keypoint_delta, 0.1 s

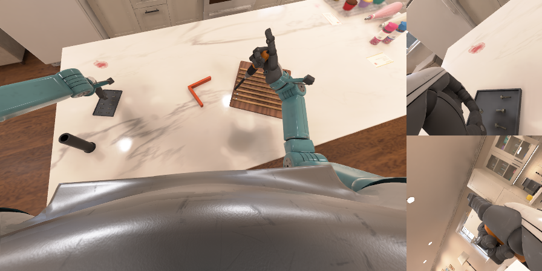R 138 295 373, -89 -33 -31, -21 -31 93, 0, tips 67 94 79, 22 39 67, 5 34 56. L -457 514 406, -3 100 7, 65 7 -76, 0, tips 18 -39 106, 19 -51 108, 7 -45 63. Base. Head -4 68. Camera 550, 0 93 38, 100 0 0

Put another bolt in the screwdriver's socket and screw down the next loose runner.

R479495522495482535498490537t497501500i500502494m500505499 L524499505507500503506500502t501495498i501506496m500500500 B500500500
